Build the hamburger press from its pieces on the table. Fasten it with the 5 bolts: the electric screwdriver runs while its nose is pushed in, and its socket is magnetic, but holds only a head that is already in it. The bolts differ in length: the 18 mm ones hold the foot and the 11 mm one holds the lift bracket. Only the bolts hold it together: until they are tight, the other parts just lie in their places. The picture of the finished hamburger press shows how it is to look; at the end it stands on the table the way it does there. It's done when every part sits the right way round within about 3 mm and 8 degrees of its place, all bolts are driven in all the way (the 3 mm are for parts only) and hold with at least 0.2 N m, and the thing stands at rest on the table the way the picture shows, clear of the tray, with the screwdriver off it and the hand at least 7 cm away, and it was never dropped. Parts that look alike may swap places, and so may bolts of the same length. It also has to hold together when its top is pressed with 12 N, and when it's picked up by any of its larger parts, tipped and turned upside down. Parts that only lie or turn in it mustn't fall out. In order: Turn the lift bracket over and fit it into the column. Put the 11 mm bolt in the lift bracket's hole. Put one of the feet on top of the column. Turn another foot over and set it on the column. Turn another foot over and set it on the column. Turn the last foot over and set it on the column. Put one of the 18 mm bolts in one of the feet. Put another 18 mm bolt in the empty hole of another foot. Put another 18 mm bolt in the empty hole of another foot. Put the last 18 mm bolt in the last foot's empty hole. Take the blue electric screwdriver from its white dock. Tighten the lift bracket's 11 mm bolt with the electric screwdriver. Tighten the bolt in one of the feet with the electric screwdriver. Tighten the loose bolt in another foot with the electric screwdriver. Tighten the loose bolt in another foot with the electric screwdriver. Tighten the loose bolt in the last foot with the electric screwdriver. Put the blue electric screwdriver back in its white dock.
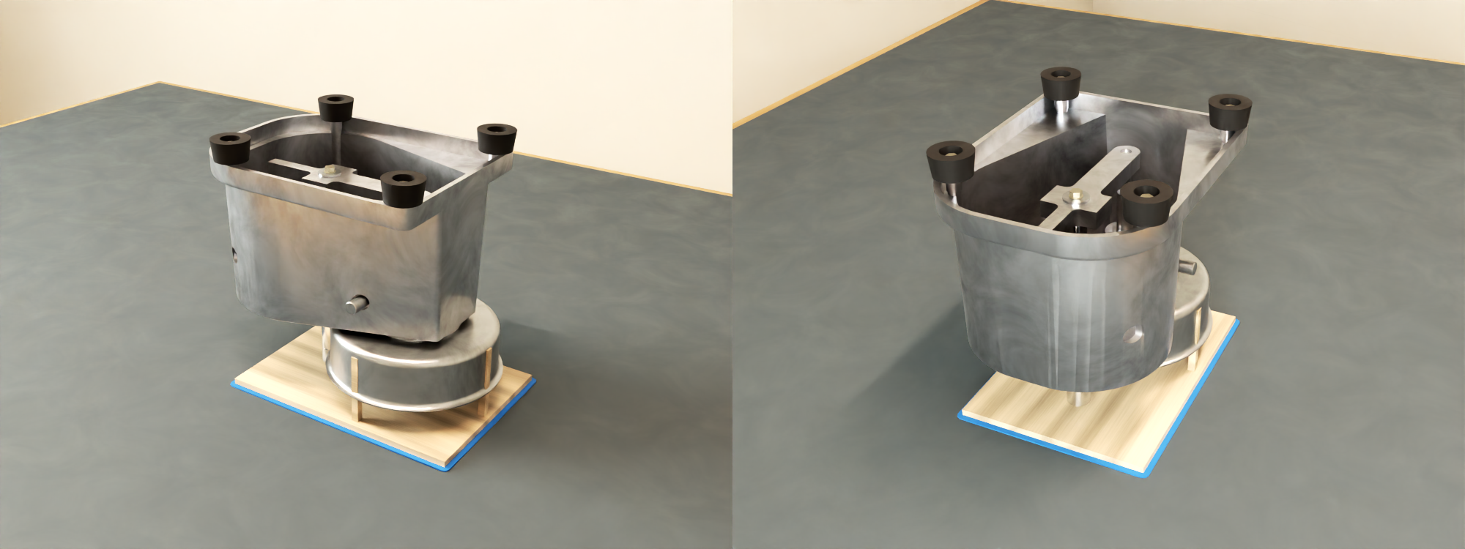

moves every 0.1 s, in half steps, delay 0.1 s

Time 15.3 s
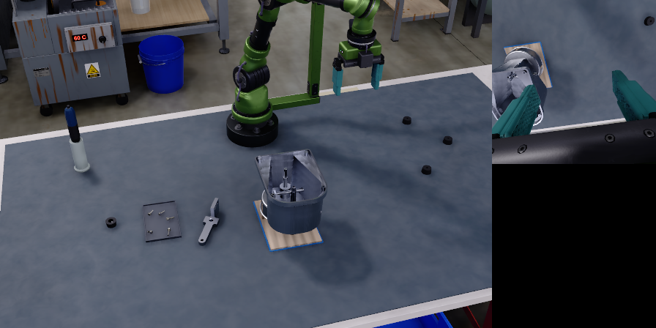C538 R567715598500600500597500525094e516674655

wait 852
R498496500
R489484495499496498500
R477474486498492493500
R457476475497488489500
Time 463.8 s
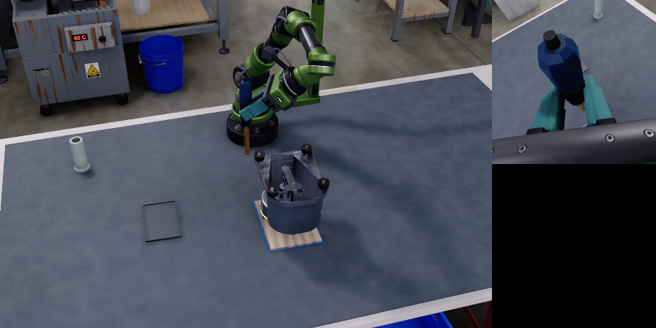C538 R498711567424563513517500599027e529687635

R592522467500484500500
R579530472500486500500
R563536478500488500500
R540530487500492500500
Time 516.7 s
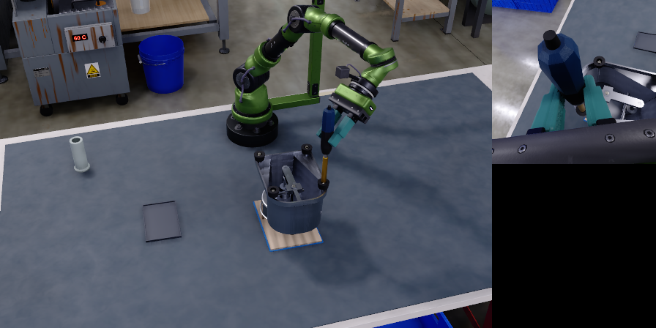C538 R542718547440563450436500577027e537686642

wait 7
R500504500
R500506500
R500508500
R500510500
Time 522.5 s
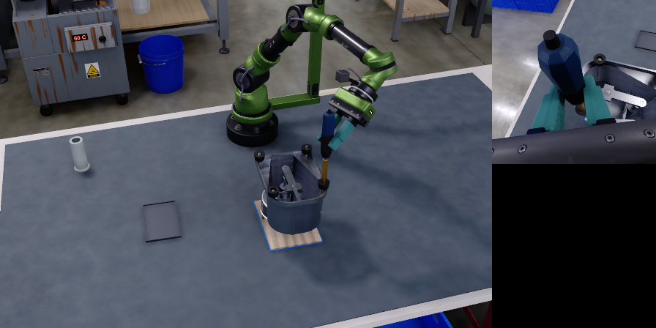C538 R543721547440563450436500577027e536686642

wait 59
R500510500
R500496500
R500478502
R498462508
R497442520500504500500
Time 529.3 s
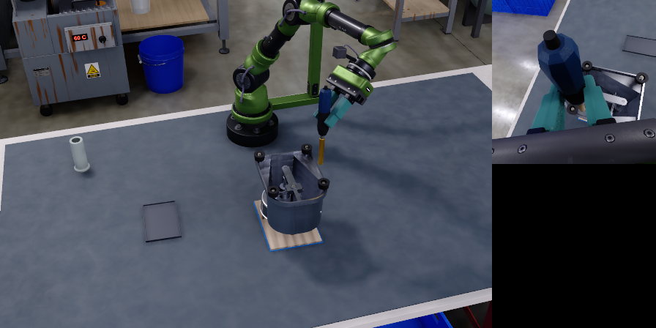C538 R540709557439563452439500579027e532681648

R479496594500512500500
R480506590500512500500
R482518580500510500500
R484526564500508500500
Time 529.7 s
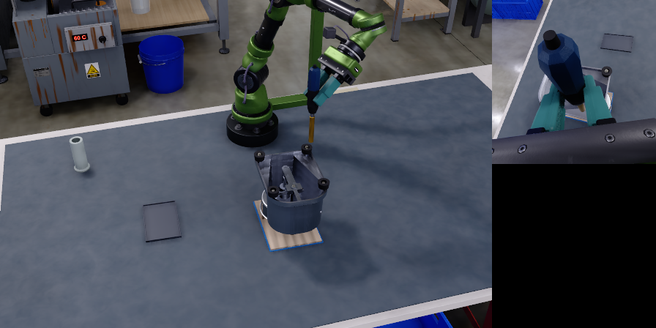C538 R536707577435563457445501584027e523674660

R490528541501506502500
R495524519501504502500
R498514508
R500504502
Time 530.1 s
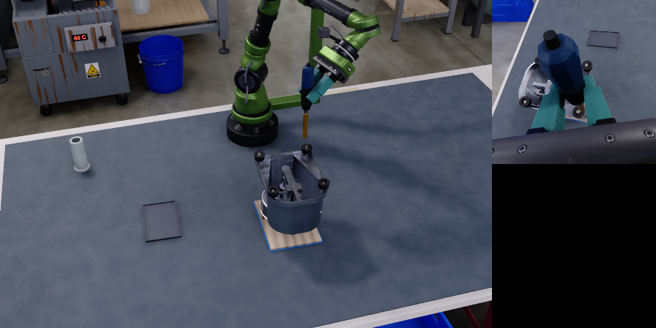C538 R533713586433563460449500586027e518672664

hold
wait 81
R500500500500504500500
R502500500500510500500
R502500500500518500500
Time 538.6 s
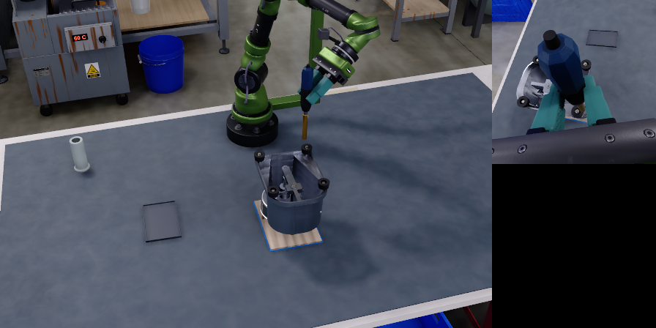C538 R533714586433563461450500587027e518672664

R503500503498526500500e529512476
R503500503498530500500
R504500501500530500500
R504498501500528500500
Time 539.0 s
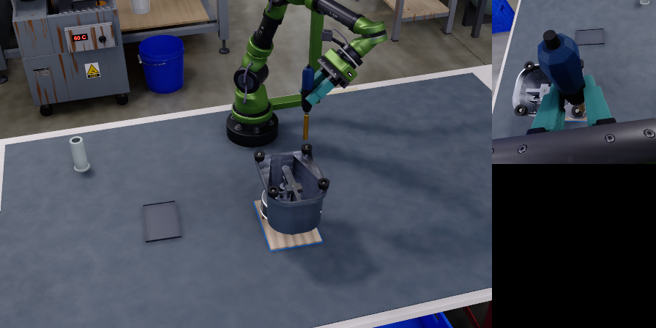C538 R534714587427563474467501594027e524675660

R502498500500520500500
R500498500500512502500
R500500500500506502500
R500500502
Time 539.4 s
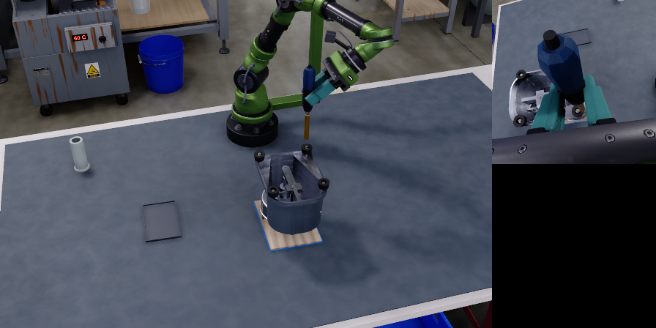C538 R534714587424563486482500598027e530678656

hold
hold
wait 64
R500500498
R502502490
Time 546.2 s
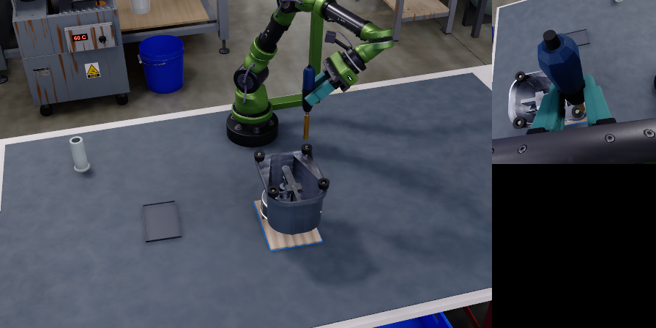C538 R534714587423563486483500598027e530678656

R504508483
R504510483
R500510490
R501508496
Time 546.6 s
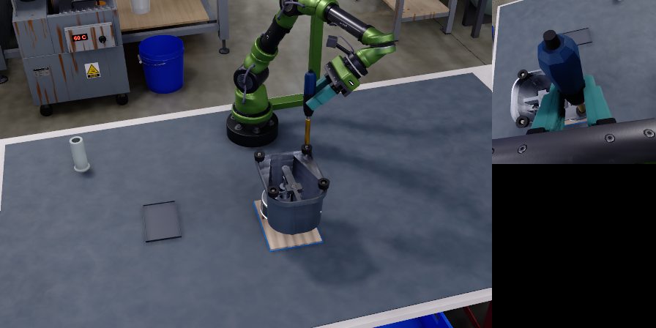C538 R535716584423563486483500598027e532679654

R500506498
R500506500
R500504500
R500504500
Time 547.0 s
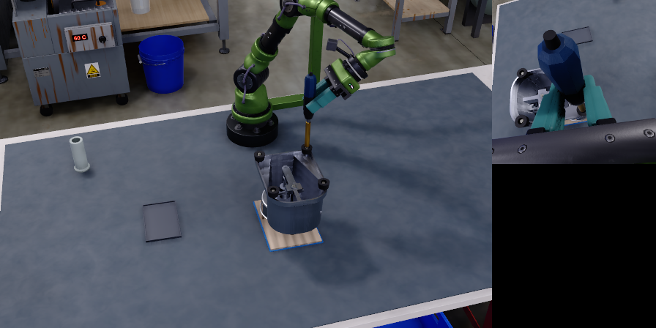C538 R535717584423563486483500598027e532679653

R500504500
R500506502
R500508502
R501510502
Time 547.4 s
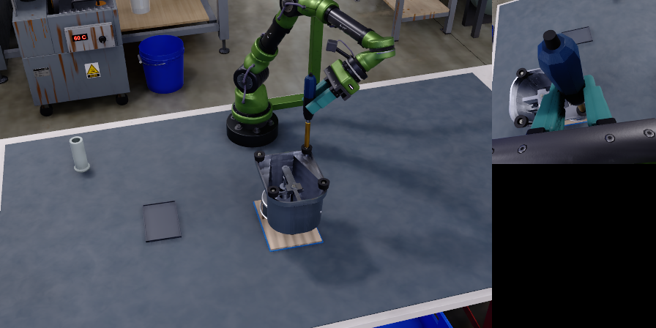C538 R534718584423563486483500598027e532679653

R502512500
hold
R502508500
R500504500
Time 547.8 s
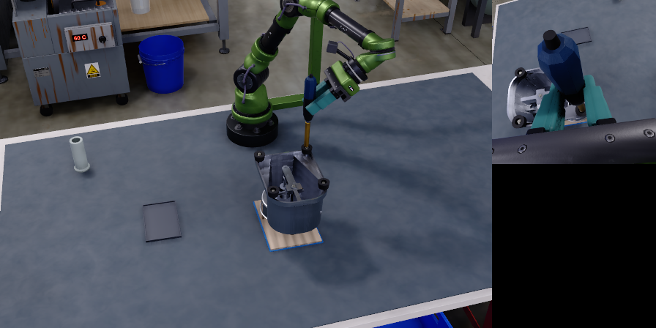C538 R535719584423562487483499598027e532679653

R498500500
hold
hold
hold
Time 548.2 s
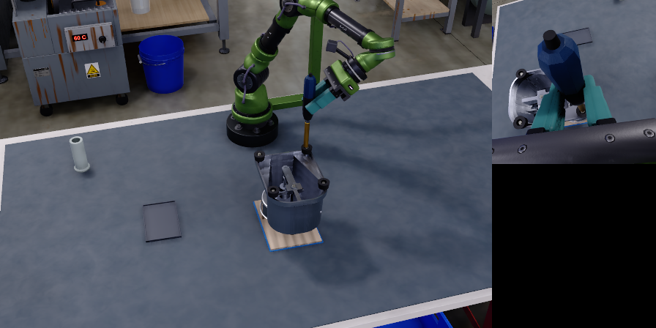C538 R534718584422562487483499598027e532679654

hold
hold
hold
hold
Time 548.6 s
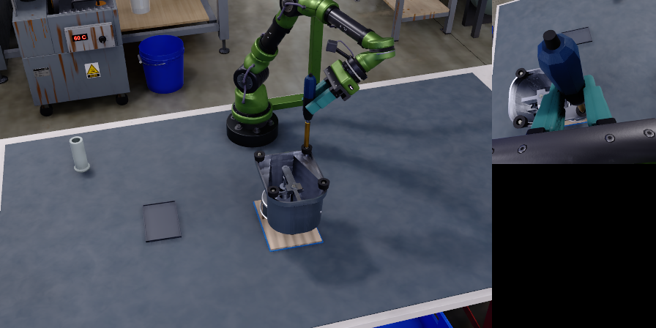C538 R534718584423562486483500598027e532679654

hold
hold
R502502499
R502500500
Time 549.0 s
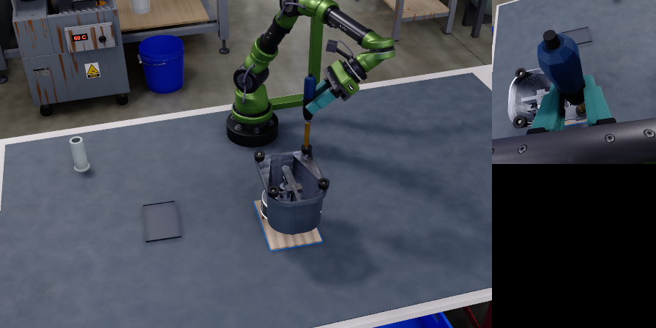C538 R534718584423562486483500598027e532679654

R500500500
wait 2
R500504500
hold
R500506500
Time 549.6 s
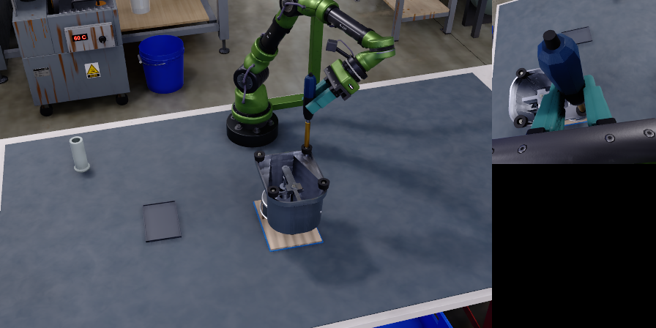C538 R534718584423563486483500598027e532679654

hold
hold
hold
hold
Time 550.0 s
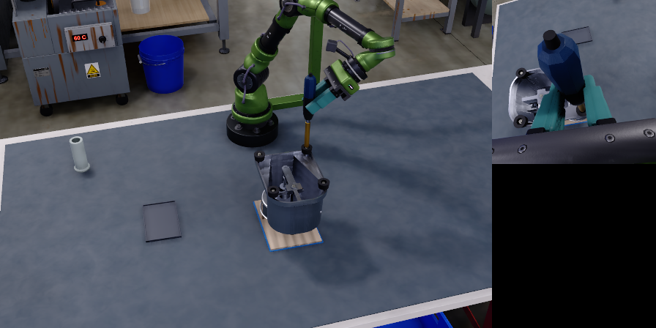C538 R534718584423563486483500598027e532679654

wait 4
R500502500
R500498500
R502498500
hold
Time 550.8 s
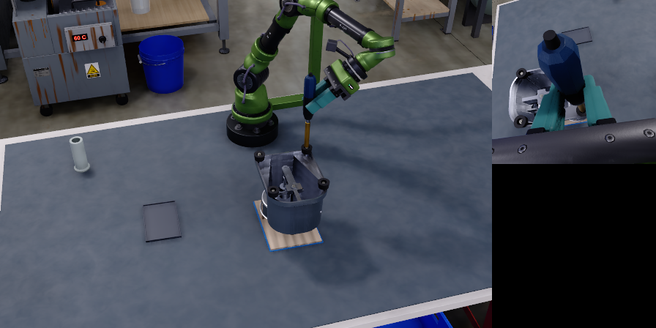C538 R534718584423563486483500598027e532679654

hold
R500502500
R500504500
hold
R500504500
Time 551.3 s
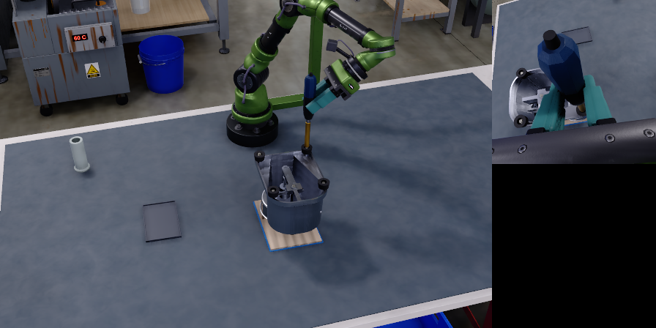C538 R535718584423563486483500598027e532679654

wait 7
R500500500
R500498500
hold
hold
hold
R500502502
R500504502
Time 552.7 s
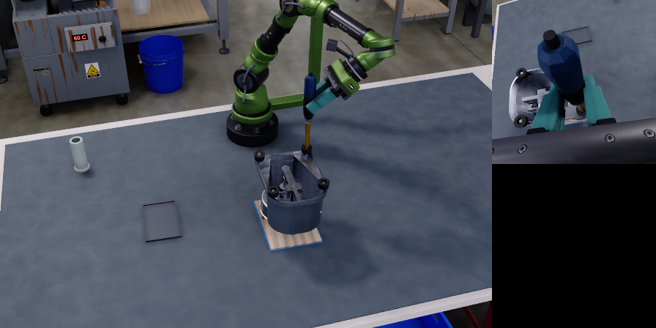C538 R535718584423563486483500598027e532679654

R500504500
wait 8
R500502500
R500500500
R500498500
R498500500
hold
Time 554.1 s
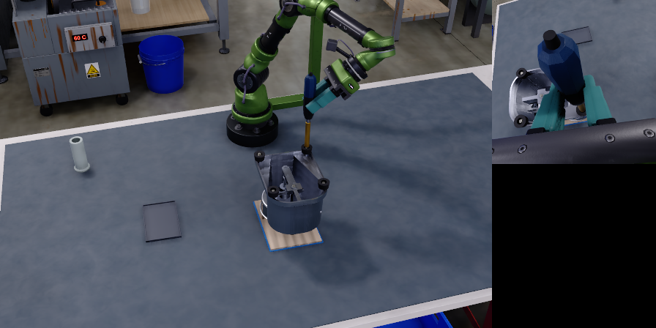C538 R535718584423563486483500598027e532679654

R500502500
hold
R500504500
hold
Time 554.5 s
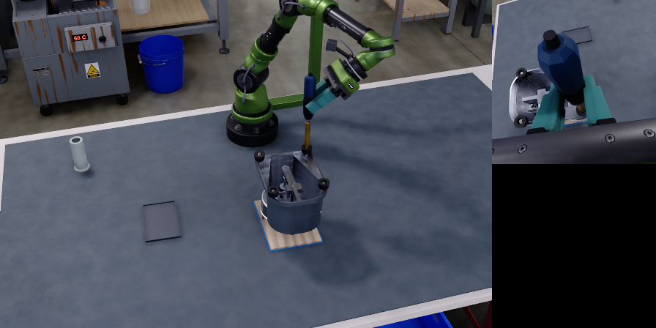C538 R534718584424563486483500598027e532679654

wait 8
R500498500
hold
hold
R500500500
hold
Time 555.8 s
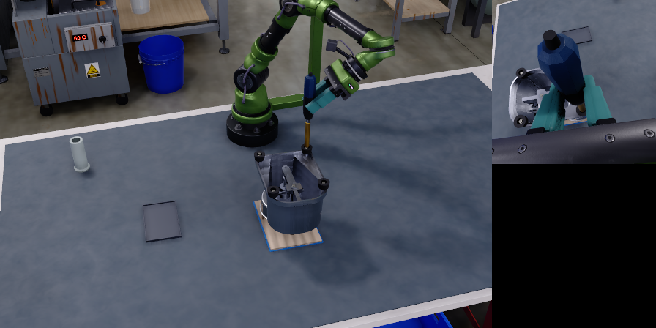C538 R534718584423563486483500598027e532679654

R500502500
hold
hold
R500500502
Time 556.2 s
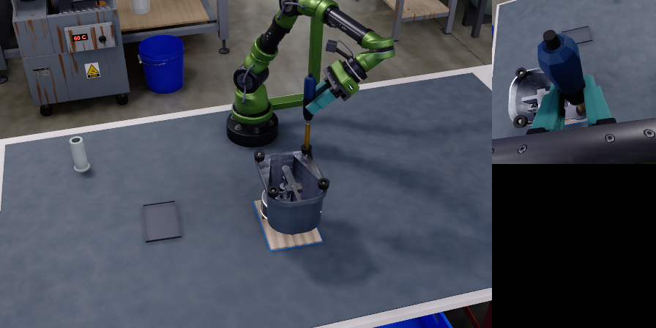C538 R534718584423563486482500598027e532679654

hold
hold
hold
hold
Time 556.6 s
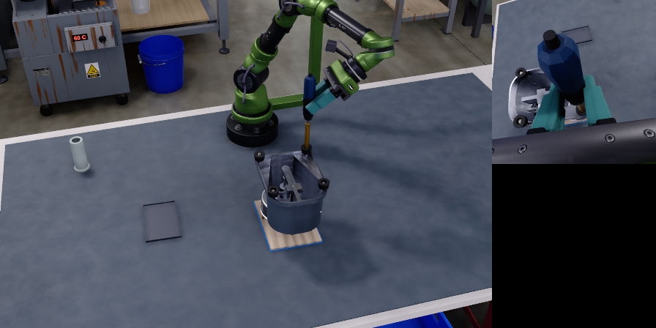C538 R534718584424563486483501598027e531679654

R500500500
R500504500
R500508500
R500512500
hold
R500508500
R500508500
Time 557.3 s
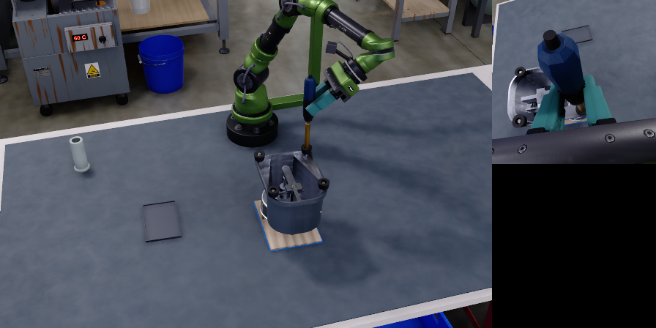C538 R534719584423563486482501598027e532679654

hold
R500508500
hold
R500510500
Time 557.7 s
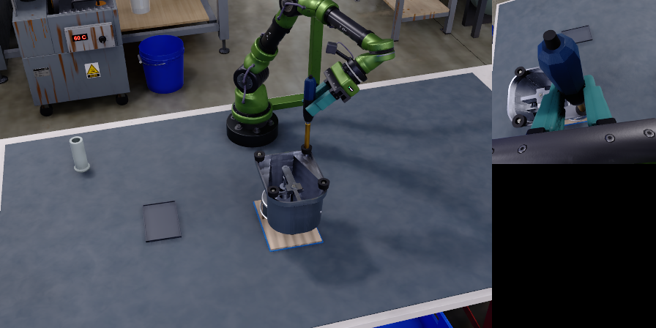C538 R535720584423563486482501598027e532679654

hold
hold
hold
hold
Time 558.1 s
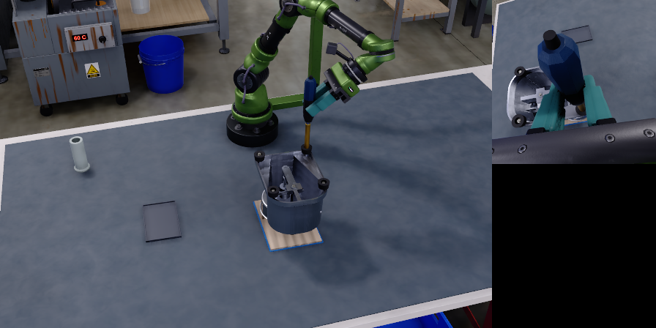C538 R535720584423563486482500598027e532679654

R500508500
R500510500
hold
hold
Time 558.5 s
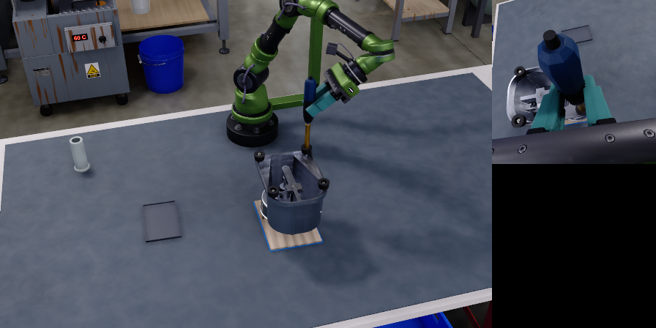C538 R535720584423563486482500598027e532679653

hold
hold
hold
hold
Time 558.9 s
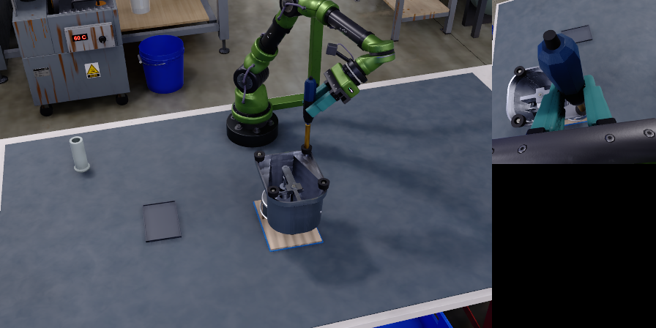C538 R535720584423563486482500598027e532679653

hold
R500508502
hold
R500508500
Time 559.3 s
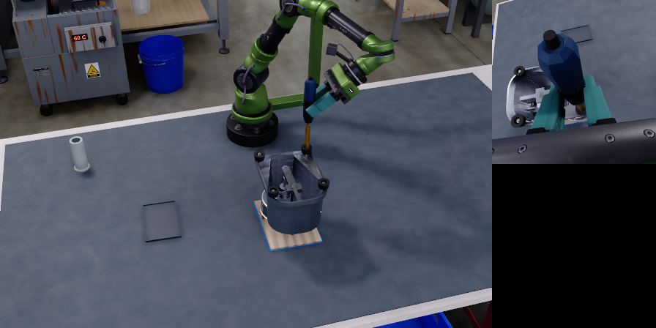C538 R535721584423563486482501598027e532679654

R500510500
hold
hold
hold
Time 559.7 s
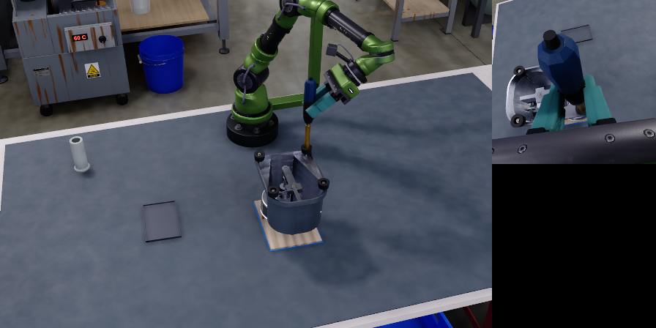C538 R535721584423562486482500598027e532679653

hold
R500510500
hold
hold
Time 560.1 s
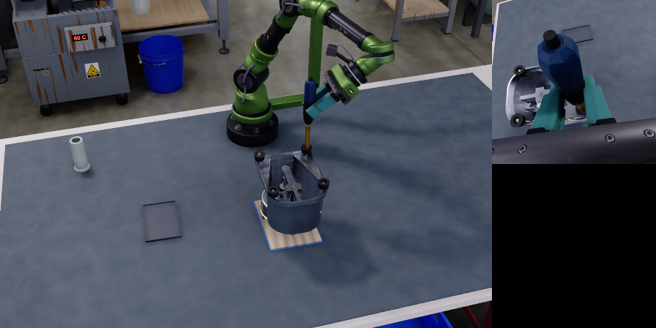C538 R535721584423562485481500598027e532679654

hold
hold
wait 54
R500504502
R500488502
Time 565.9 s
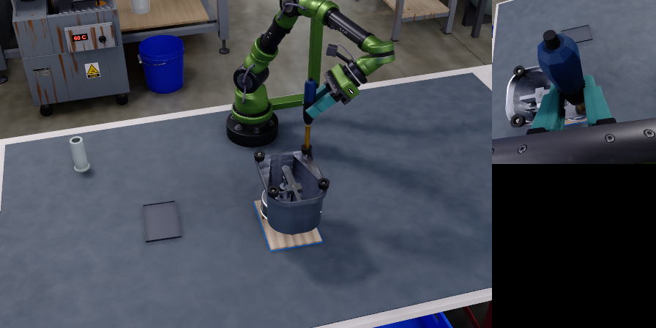C538 R535721584423562486482500598027e532679653

R498470501500502498500
R488456497502504499500
R469450490502506500500
R440456485500510502500
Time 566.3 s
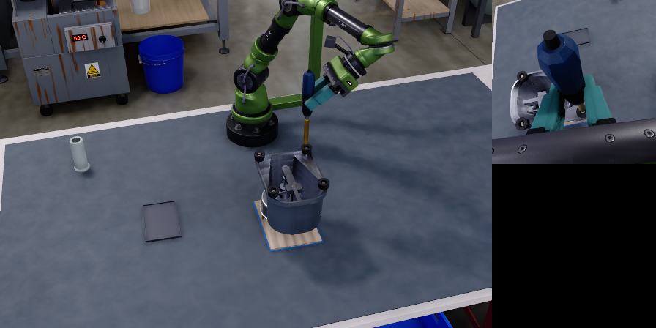C538 R533714584424563488484500599027e532679654

R416468483500514500500
R405484485500514500500
R408498490500512500500
R423510496500512500500
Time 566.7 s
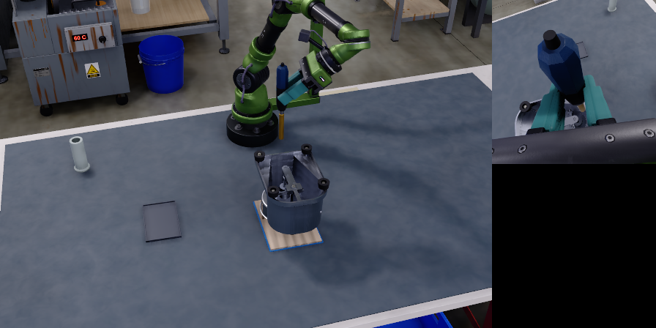C538 R515709580423563496494500600027e526677653

R442516500500510500500
R465520502500506502500
R484520500500504502500
R496510501500502500500
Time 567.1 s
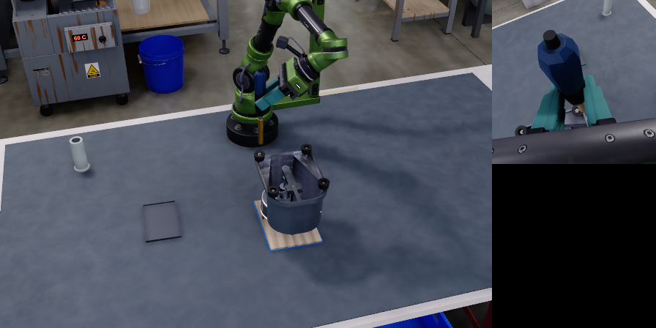C538 R503713580422563501500500600027e521675653

hold
hold
hold
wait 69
R499500496
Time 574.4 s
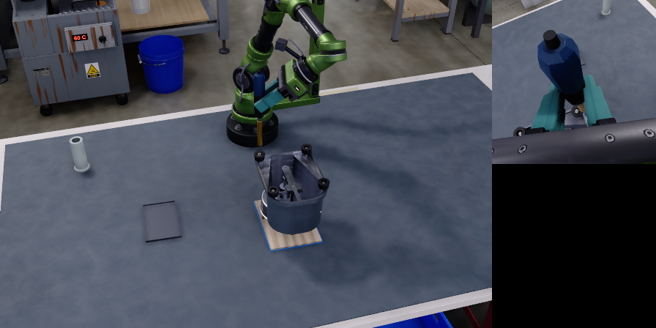C538 R503713580423563501501500600027e521675653

R499506485
R499510479
R500512484
R500510490
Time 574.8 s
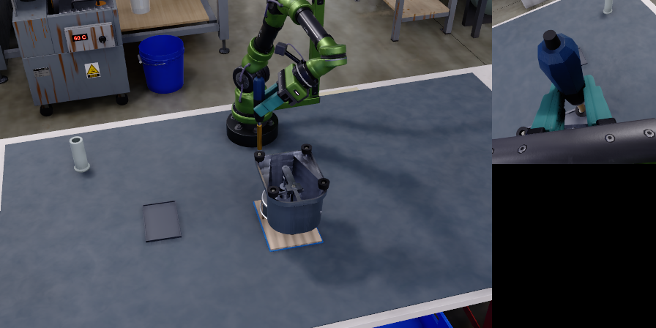C538 R503715577423563501501500600027e522676650

R499508496
R500506498
R500506500
R500506500
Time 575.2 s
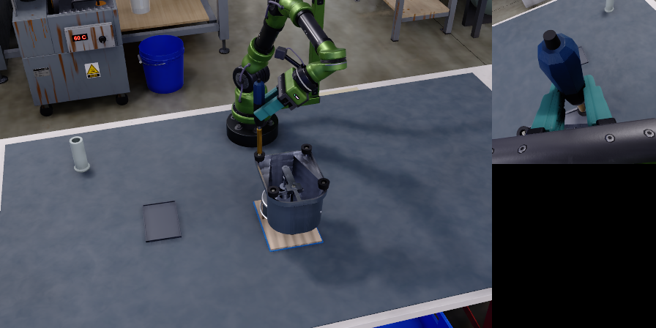C538 R503717576423563501501500600027e523677649

R500504500
R500506500
R501508504
R501508506
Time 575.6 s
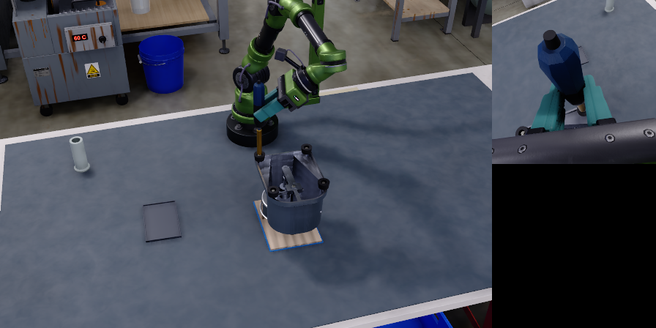C538 R503718576423563501501500600027e523677649

R501510504
R500512502
hold
hold
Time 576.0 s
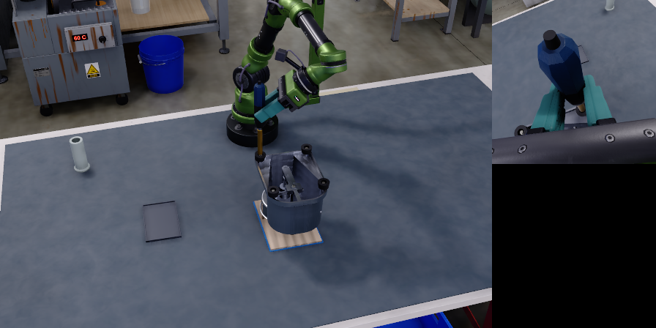C538 R503719577423564500501500600027e522677650

R497502503
R495500503
hold
hold
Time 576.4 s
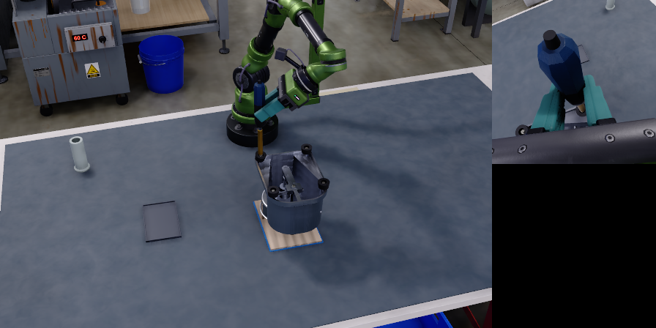C538 R503718577423564500500501600027e522676650

hold
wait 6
R498500501
R498498501
hold
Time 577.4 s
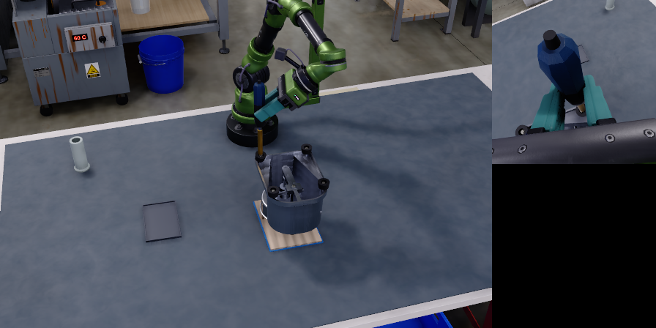C538 R503718577423564500501500600027e522677650

R498502501
hold
R498504501
R498506501
hold
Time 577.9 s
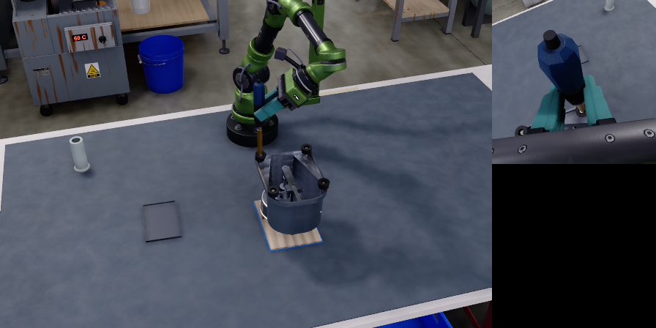C538 R503718577423564500501500600027e522677650

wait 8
R498500501
R498498501
hold
hold
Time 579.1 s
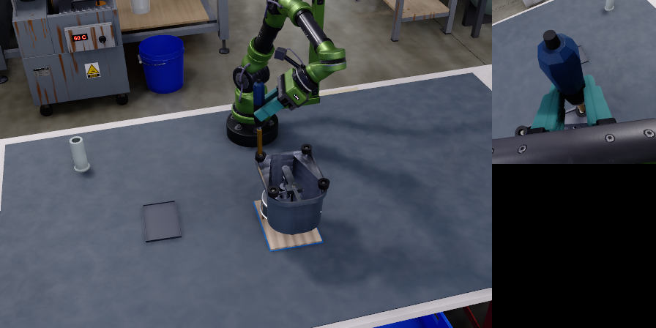C538 R503718577423564501501500600027e522677650

R500502500
hold
R500504500
hold
